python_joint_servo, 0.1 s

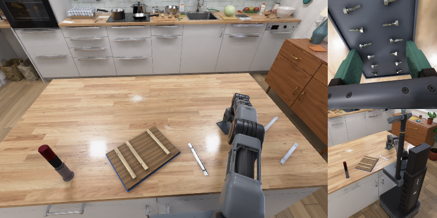R joints 26 77 36 0 67 48, 632 -279 21, 0 0 -100, -96 -27 0, 73. Torso joints 469. Base. Camera 24 160 743, 73 -5 -68, -7 -100 0
arm.servo_j([0.453, 1.343, 0.634, -0.001, 1.164, 0.838])
arm.gripper.move(0.073)
torso.move(0.469)
base.move(0.000, 0.000, 0.000)

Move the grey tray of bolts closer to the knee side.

arm.servo_j([0.454, 1.329, 0.646, -0.003, 1.162, 0.839])
arm.gripper.move(0.094)
